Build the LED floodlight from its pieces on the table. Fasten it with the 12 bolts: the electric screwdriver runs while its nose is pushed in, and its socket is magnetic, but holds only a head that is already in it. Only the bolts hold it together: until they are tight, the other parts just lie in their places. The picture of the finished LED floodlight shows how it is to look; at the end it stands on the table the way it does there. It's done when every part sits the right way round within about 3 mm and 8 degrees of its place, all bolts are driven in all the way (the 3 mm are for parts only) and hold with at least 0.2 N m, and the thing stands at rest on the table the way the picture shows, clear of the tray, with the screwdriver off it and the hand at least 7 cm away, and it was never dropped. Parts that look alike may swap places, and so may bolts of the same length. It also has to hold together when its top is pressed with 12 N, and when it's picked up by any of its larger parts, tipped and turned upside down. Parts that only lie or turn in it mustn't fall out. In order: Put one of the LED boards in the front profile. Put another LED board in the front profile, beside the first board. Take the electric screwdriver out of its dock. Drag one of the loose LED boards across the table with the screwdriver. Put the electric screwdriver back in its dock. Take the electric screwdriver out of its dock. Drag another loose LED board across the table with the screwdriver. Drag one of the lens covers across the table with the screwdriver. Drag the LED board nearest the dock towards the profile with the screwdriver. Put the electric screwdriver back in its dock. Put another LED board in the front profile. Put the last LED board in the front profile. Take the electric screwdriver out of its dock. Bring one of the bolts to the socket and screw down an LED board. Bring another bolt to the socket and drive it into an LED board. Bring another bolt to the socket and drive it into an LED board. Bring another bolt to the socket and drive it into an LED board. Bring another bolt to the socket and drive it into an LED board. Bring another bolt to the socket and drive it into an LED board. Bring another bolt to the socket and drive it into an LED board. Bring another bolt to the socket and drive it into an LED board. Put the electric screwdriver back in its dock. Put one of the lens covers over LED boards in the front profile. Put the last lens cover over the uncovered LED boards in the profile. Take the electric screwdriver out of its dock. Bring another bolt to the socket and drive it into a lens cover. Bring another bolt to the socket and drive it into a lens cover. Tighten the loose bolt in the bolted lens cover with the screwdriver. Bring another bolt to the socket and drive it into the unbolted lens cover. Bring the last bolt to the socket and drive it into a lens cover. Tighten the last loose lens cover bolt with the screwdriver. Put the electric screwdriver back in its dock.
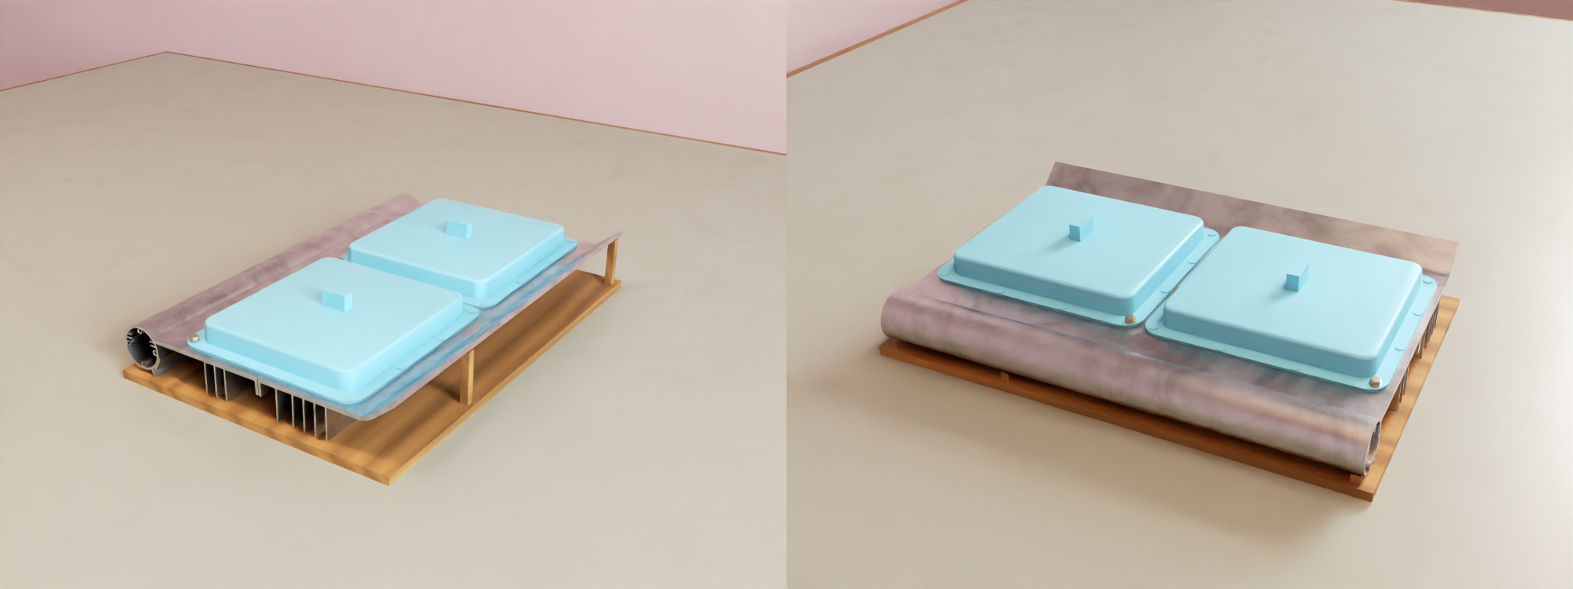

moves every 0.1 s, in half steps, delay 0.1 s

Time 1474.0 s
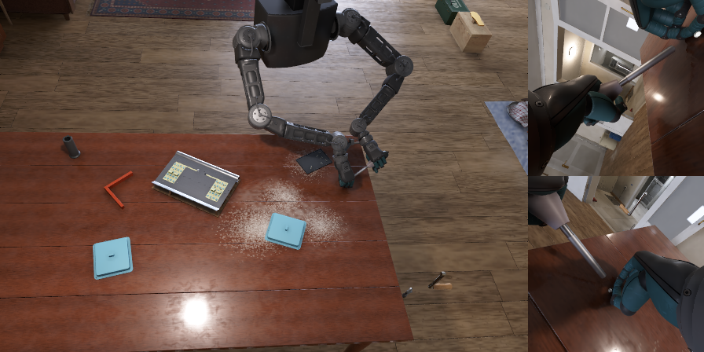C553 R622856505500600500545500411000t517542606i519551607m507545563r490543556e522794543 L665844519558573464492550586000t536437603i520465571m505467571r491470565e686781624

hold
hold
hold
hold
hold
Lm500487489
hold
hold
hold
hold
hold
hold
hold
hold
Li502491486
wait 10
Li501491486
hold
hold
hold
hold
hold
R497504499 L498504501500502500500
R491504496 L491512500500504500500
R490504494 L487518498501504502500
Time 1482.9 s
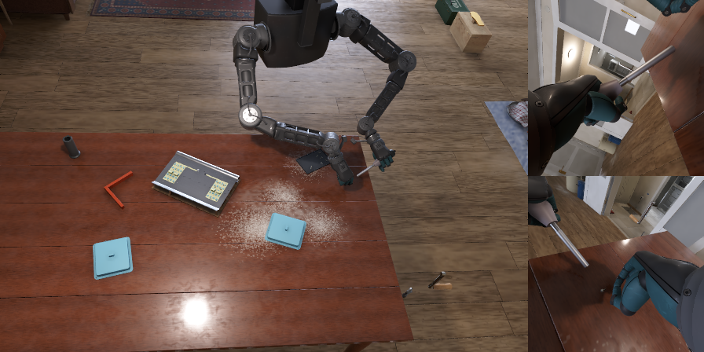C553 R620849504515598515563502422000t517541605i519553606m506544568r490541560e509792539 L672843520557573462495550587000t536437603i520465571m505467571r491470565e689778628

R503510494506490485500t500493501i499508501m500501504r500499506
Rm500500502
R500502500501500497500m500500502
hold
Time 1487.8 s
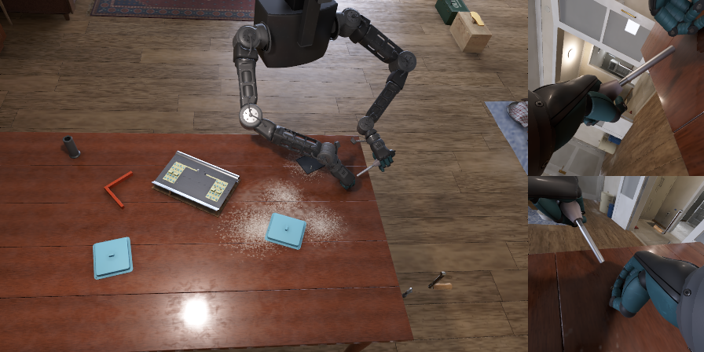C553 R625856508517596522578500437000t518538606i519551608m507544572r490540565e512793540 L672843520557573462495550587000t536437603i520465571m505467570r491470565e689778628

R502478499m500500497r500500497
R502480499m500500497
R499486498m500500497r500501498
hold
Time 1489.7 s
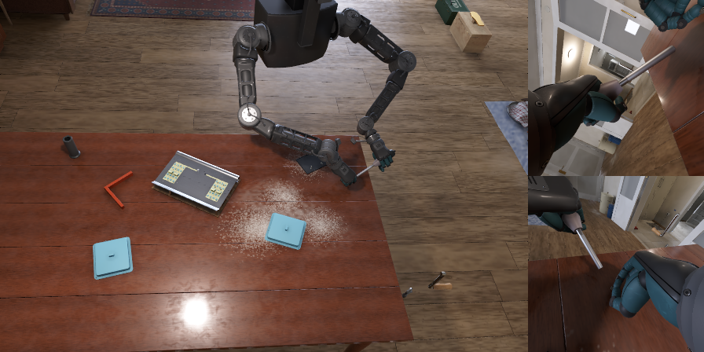C553 R624851507517596521578500437000t518538606i520551608m507544567r490542559e511791539 L672843520557573462495550587000t536437603i519465571m505467570r491470565e689778628

R503486501501512502500
R500486500502528504500
R499496498500550504500
R500508496498554501500 L500488500m501486489
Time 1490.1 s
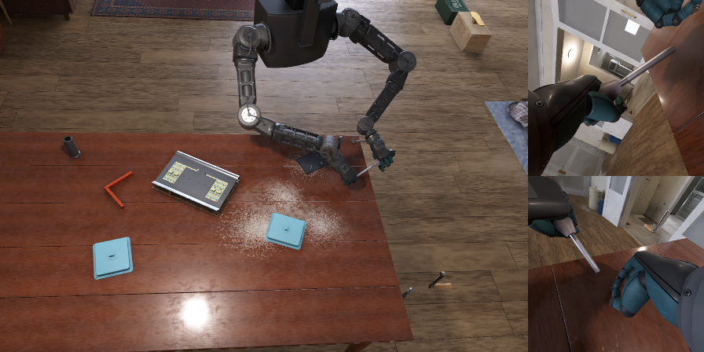C553 R624849507519596518562502422000t518538606i520551608m507544567r490542559e512793540 L672843520557573462495550587000t536437603i519465571m505467570r491470565e689778628

R502520495498542496500 L501472502r499487487
R500528496498524496500 L502452499
R500528496 L501436497e515468506
R501518497t500501499i500499499 L508442502
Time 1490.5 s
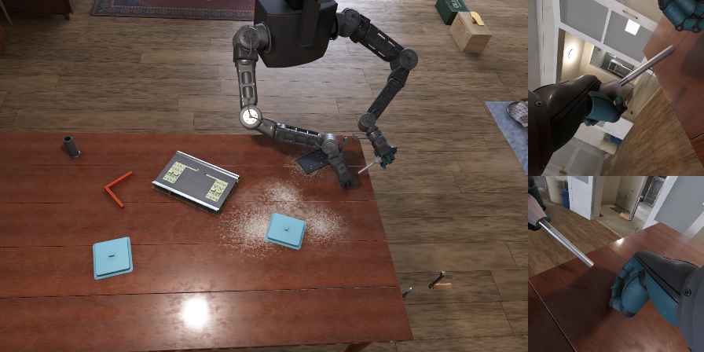C553 R625854506525596513545500411000t518538606i520551608m507544567r490542559e513797544 L672834520557573462495550587000t536437603i520465571m506467571r491470565e691774630

R502508499t501500500i500499500 L522466511m500487489
Rt500498500i500502500 L516504509
Rt500495500i500505500 L494544497m499487489
R496500497497500504500i499509500m500500502r500499502 L472564486
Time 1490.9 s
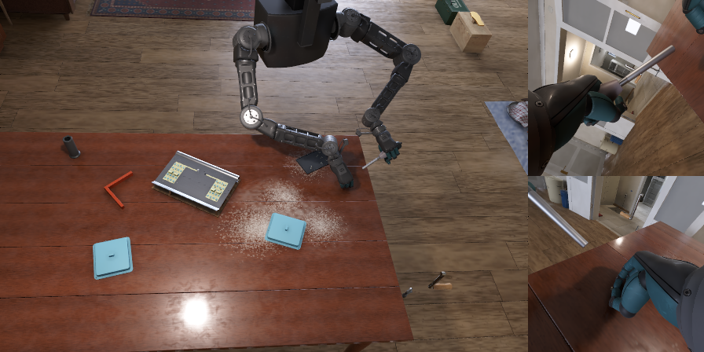C553 R625855506525596513545500411000t518536606i520553608m507544567r490542559e513798544 L674834521557573462495549587000t536437603i520465571m506467571r491470565e692774631

R494500497495500507500t500498500m500500505r500499504 L463562482e473532462
R493500499491500514500i499504500m500500505r500499505 L469546485
R493500499489500522500t500500501m500500504e519484490 L477530487
R492498498487500527500m500500503r500500502 L484522491
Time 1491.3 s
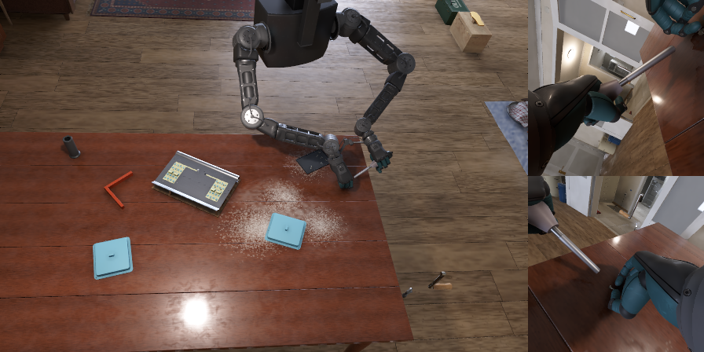C553 R623855506515599507545500411003t518534606i519560608m507544572r490540564e516796543 L667845518557573462495550587000t536437603i519465571m505467571r491469565e687780625

R491498496487500527500 L485518494
R495500498491500521500t500505500i500495500r500500501 L489514497
R498500501494500510500 L495510498
R500500500i500495500 L499506498i502491486
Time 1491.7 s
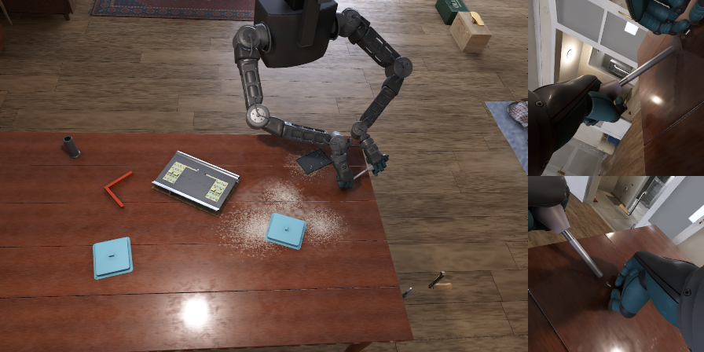C553 R621855505500600500545500411000t518536607i518558608m507544574r490540565e520794542 L665848517557573462495550587000t536437603i519465571m505467571r491469565e685782623

R500502500i501495500
R500504500i501495500
R500504500t500497500i500499500 L498500501502500499500
Rt500501498i500497498m500500499r500500499
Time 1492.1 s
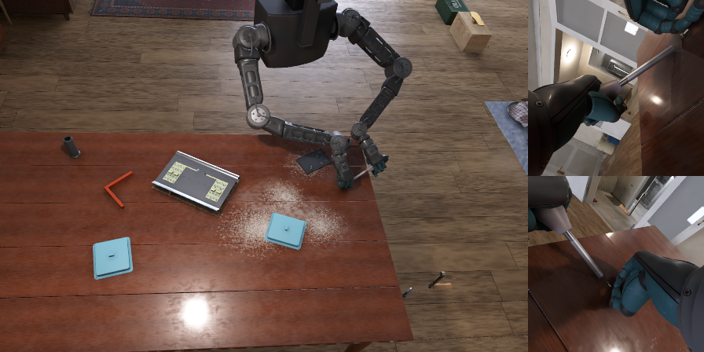C553 R621856505500600500545500411000t518538607i519552608m507544574r490540566e520794542 L665849517557573462495550587000t536437603i520465571m505467571r491470565e684782623

Rt500503498i500497498m500500497r500500497
Lr499487487
Rm500500497r500500497
Rm500500497r500500497
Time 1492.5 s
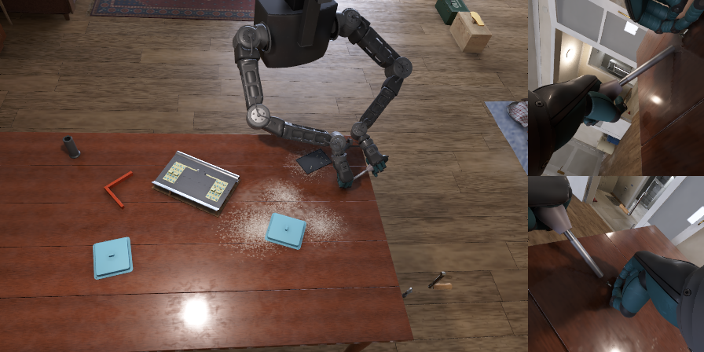C553 R621856505500600500545500411000t517539605i519551607m507544571r490540563e520794542 L665849517557573462495549587000t536437603i520465571m505467571r491470565e684782623

Rm500500497
Rm500500497r500501498
R499500498 L501498502
R495492498r500501499 L513488507
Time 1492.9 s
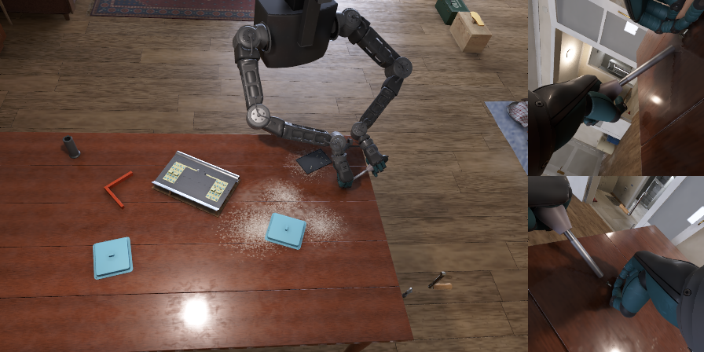C553 R621856505500600500545500411000t517539605i519551607m507544567r490541560e520794542 L665849517557573462495549587000t536437603i520465571m505467571r491470565e685782623

R492484498 L526476511
R496486497 L534470513
L530472513
L518482508e514480513
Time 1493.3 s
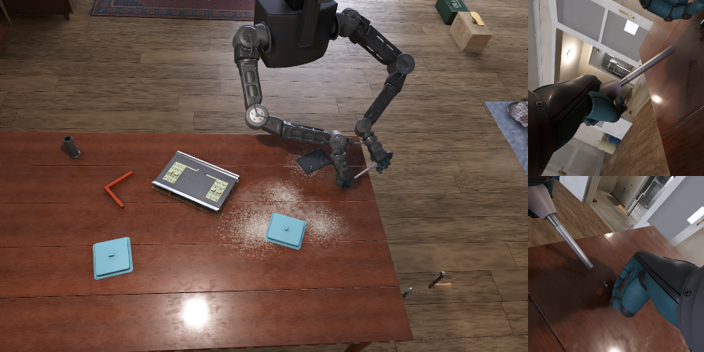C553 R620854504500600500545500411000t517539605i519551607m507544567r490542559e519793542 L671844520557573462495549587000t536437603i520465571m505467571r491469565e688779628

hold
L500498500
hold
R500500500
